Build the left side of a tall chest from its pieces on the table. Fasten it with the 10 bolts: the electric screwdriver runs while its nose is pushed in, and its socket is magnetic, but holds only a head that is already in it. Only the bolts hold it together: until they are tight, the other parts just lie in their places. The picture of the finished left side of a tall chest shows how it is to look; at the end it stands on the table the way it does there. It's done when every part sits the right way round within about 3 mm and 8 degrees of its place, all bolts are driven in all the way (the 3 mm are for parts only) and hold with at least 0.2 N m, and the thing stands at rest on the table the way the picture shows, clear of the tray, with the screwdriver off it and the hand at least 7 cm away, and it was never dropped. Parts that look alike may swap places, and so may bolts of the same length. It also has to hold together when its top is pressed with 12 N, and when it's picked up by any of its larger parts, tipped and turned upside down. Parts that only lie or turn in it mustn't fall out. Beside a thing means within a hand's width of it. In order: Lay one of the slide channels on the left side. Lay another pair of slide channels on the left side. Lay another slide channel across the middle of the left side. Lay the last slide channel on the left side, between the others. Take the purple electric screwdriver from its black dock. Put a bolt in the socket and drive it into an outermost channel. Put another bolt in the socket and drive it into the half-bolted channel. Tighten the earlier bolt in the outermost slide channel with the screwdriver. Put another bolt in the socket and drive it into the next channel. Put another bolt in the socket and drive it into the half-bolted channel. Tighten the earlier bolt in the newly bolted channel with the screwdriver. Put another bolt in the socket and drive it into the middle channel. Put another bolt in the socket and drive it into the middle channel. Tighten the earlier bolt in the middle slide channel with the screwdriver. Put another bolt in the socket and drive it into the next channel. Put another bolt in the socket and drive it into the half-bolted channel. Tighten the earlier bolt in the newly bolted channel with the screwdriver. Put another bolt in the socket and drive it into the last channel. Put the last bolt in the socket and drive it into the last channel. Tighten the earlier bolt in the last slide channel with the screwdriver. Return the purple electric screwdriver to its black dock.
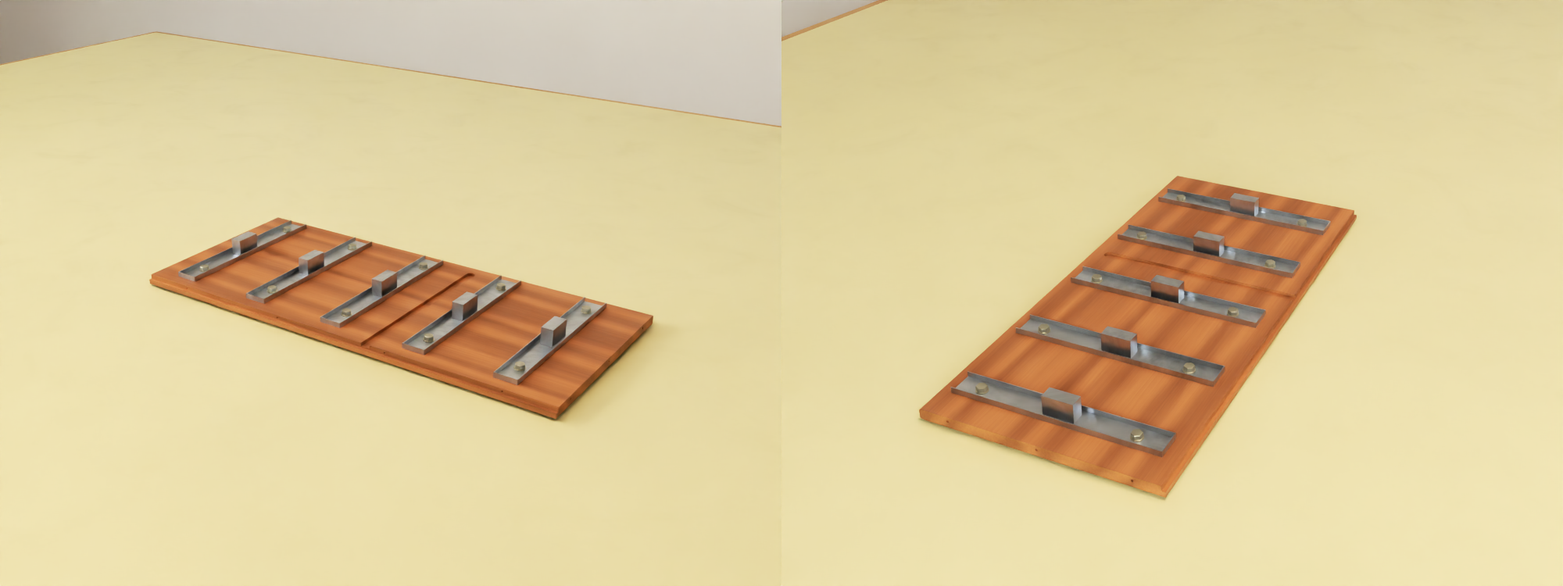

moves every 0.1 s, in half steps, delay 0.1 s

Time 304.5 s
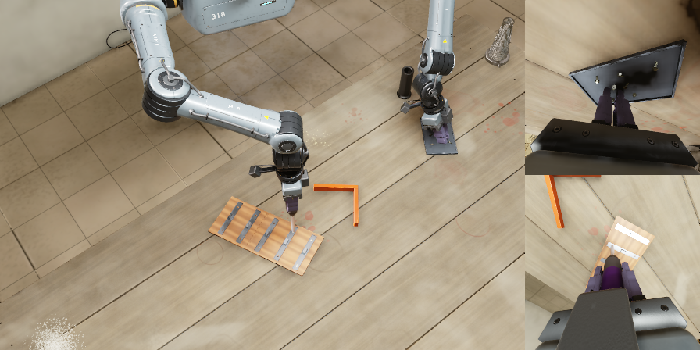C555 R494852475501600501514500401034e428751484 L613890556533592480550501587010e602767619

R498500499
R499500498
R501500498
hold
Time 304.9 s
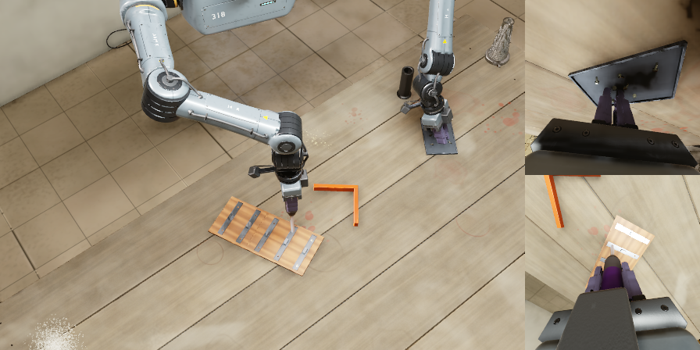C555 R494853475501600501514501401034e428751484 L613890556533592480550501587010e602767619

R502500501
R502500501
R501500502
hold
